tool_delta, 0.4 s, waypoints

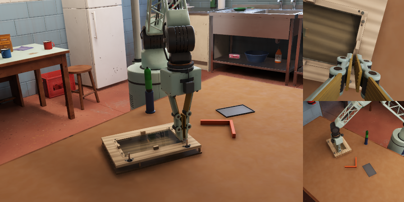R 84 514 1038, 0 100 1, 90 -1 44, 6. Base. Camera 574, -2 35 94, 100 5 0

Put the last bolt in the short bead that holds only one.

R502499500501500500494 B500500500
